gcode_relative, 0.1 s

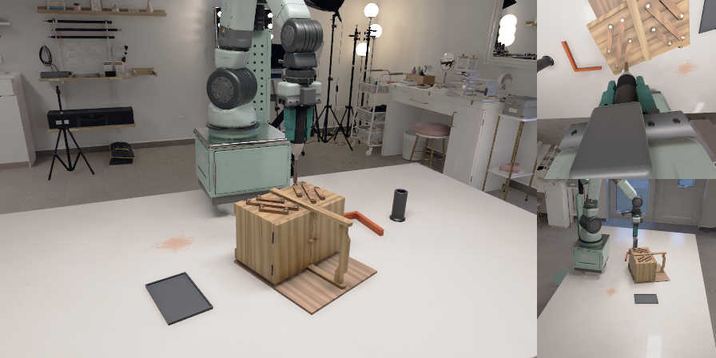R 295 47 306, 0 0 -100, 13 -99 0, 35. Camera 1160 -374 549, -87 35 -35, 37 93 2

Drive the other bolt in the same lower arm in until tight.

G91 G1 X0.0 Y0.0 Z0.0 A0.0 B0.0 C0.0 S0.0
